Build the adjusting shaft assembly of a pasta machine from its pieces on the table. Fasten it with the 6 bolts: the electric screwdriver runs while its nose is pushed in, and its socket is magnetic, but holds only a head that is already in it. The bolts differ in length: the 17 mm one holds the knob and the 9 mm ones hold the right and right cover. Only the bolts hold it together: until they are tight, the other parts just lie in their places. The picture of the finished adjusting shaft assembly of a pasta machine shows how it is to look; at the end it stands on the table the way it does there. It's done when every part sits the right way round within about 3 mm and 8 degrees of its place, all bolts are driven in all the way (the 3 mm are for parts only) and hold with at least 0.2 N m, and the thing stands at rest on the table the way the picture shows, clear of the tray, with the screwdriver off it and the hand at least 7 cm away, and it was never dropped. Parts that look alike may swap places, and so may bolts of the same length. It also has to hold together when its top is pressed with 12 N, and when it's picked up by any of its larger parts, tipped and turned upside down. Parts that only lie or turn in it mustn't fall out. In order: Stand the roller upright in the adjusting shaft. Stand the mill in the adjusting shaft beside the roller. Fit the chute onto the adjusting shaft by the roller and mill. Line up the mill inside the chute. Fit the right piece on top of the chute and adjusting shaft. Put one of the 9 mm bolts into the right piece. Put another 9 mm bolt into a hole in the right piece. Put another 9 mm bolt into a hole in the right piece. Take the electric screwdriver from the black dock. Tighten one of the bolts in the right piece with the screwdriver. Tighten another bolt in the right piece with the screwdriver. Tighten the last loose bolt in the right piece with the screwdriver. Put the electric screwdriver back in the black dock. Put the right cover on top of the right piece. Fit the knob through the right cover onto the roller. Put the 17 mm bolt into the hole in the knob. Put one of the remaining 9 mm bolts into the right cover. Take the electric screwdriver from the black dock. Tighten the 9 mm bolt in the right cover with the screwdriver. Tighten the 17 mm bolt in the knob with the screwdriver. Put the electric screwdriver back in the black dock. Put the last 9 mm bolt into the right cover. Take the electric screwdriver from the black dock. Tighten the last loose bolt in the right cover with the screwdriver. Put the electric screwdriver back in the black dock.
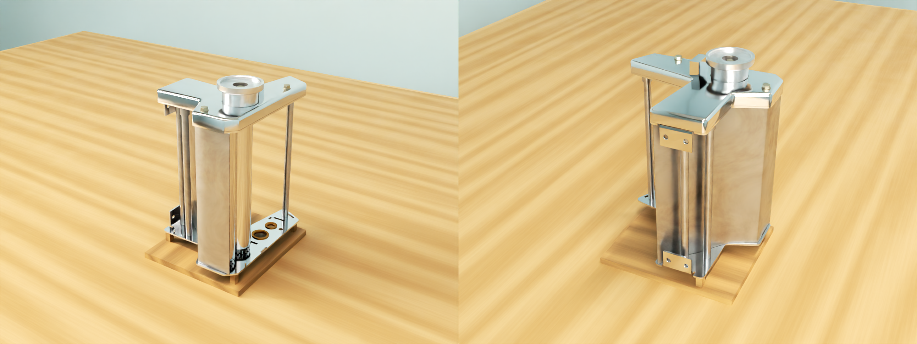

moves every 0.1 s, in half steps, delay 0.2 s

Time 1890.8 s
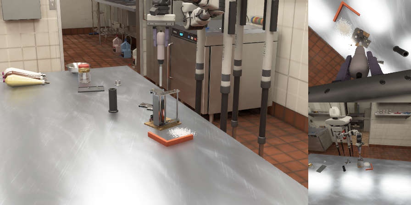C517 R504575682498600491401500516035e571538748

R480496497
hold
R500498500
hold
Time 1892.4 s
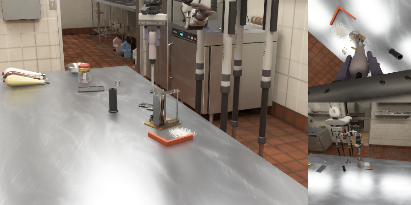C517 R497575680498600491401500516035e561538747

hold
hold
hold
hold
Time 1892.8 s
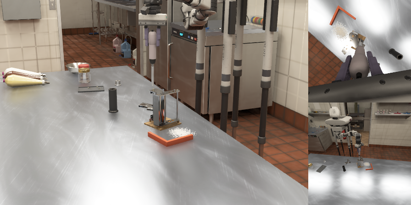C517 R497575680498600491401500516035e561538747

hold
hold
hold
hold
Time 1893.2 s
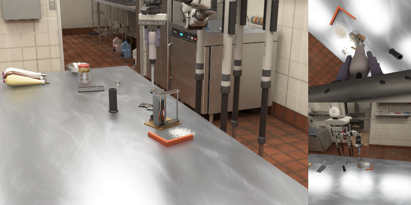C517 R497575680498600491401500516035e561538747

hold
hold
hold
hold
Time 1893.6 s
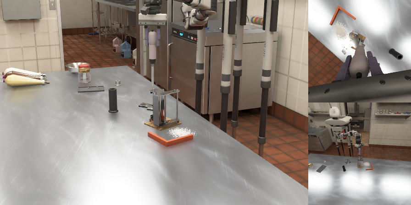C517 R497575680498600491401500516035e561538747

hold
hold
hold
hold
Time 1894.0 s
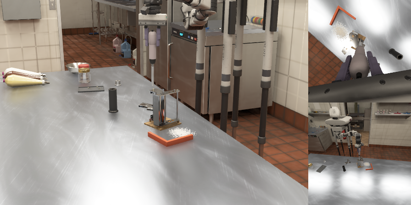C517 R497575680498600491401500516035e561538747

hold
hold
hold
hold
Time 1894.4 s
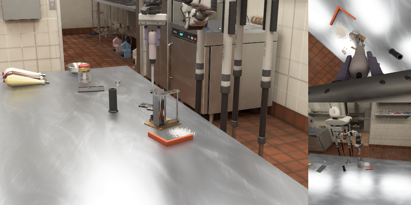C517 R497575680498600491401500516035e561538747

hold
hold
hold
hold
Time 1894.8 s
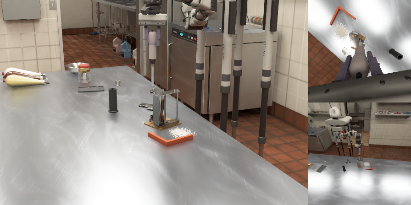C517 R497575680498600491401500516035e561538747

hold
hold
hold
hold
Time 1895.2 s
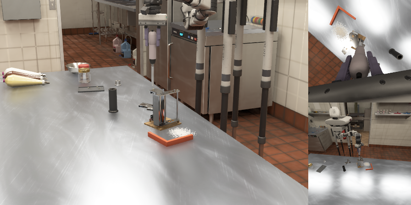C517 R497575680498600491401500516035e561538747

hold
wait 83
R502502504
R504508512
R505514516
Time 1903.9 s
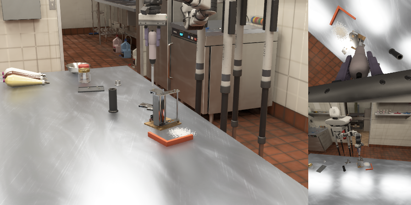C517 R497575680498600491401500516035e561538747

R502518514
R500516508
hold
hold
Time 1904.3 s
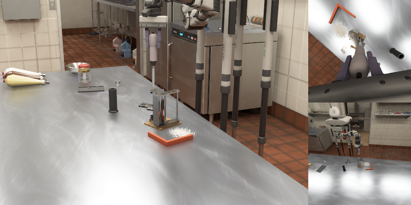C517 R498578683498600491401500516035e565539747

hold
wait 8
R502502502
R502504502
R500504502
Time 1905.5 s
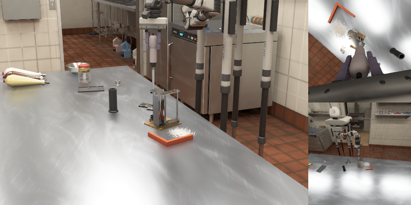C517 R498579683498600491401500516035e565540747

R500502502
R500502500
R500498500
hold
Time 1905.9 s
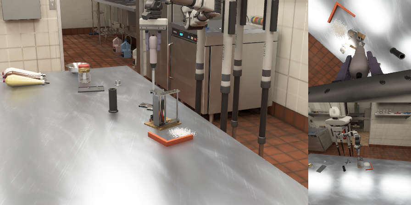C517 R498580683498600491401500516035e566540747

R500498500
hold
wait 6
R500500498
R500500496
